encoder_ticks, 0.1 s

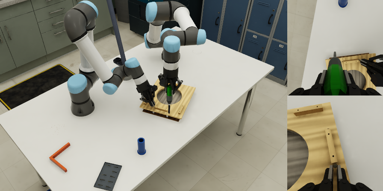R joints 27 6 145 179 97 15, 398 -131 81, 47 10 -87, 18 -98 -2, 6. L joints 39 37 49 86 90 -36, 557 -152 285, 0 0 -100, -97 -26 0, 30. Camera 1286 -1002 1202, -56 51 -65, 69 72 -3
2353,2112,3702,4088,3148,2217,6,2490,2472,2608,3026,3073,1635,30

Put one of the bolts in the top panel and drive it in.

2351,2115,3705,4093,3147,2215,0,2490,2472,2607,3025,3073,1635,18
